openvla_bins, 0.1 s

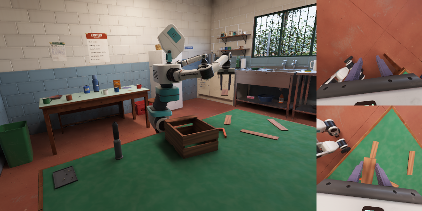R 550 -138 1470, 5 96 26, 93 4 -36, 46. L 529 -302 2066, 5 96 27, 97 1 -22, 53. Base. Camera 555, -5 -96 -26

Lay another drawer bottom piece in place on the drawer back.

127 129 125 129 130 128 72 130 129 125 128 128 128 105 139 128 116
